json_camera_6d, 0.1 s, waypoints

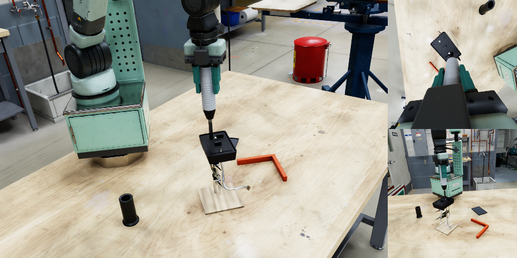R 36 -108 945, 8 87 49, -96 -7 28, 35. Camera 727, -9 -87 -49
{"arm": {"position": [0.036, -0.108, 0.945], "rotation": [-0.280, 0.492, -0.824, -0.956, -0.068, 0.284], "gripper": 0.035}}

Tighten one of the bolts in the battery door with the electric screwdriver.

{"arm": {"position": [0.034, -0.140, 0.924], "rotation": [-0.279, 0.504, -0.818, -0.956, -0.067, 0.284], "gripper": 0.000}}
